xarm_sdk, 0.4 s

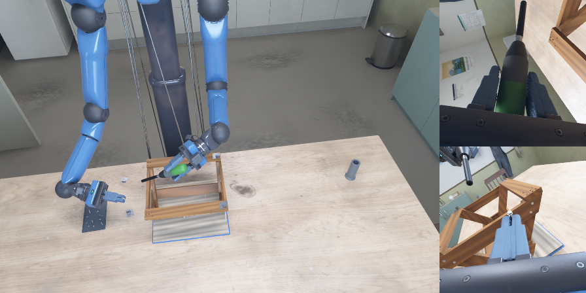R 481 -205 963, 29 95 -8, 90 -30 -30, 2. L 496 4 1102, 47 -83 -30, 23 44 -87, 39. Base. Camera 1253 102 2051, -67 7 -74, 13 99 -3
right.set_servo_cartesian([481.1, -205.4, 963.2, -105.0, -72.0, -2.8])
right.set_gripper_position(16)
left.set_servo_cartesian([495.8, 4.0, 1101.8, -109.0, 23.6, -158.5])
left.set_gripper_position(349)
base.move(0.0, 0.0, 0.0)

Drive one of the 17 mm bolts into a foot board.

right.set_servo_cartesian([495.4, -220.7, 938.2, -174.3, -69.7, 69.4])
right.set_gripper_position(3)
left.set_servo_cartesian([496.4, -76.5, 1111.6, -124.4, 42.3, -190.6])
left.set_gripper_position(258)
base.move(0.0, -0.1, 0.0)
